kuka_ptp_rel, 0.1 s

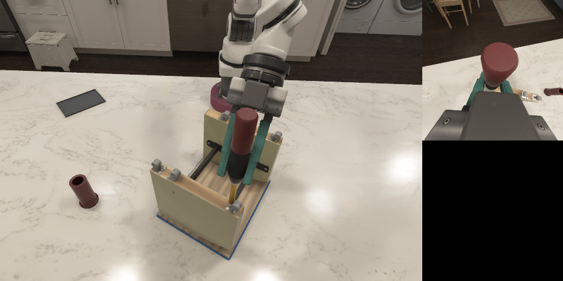R joints -1 21 93 -38 34 33, 557 -49 293, 63 -23 -74, -34 -94 0, 29. Camera 796 -96 610, -69 2 -72, -1 100 4

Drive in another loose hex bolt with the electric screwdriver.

PTP_REL {A1 0.00, A2 -0.01, A3 0.04, A4 -0.02, A5 -0.03, A6 0.05}
GRIP(0.1)
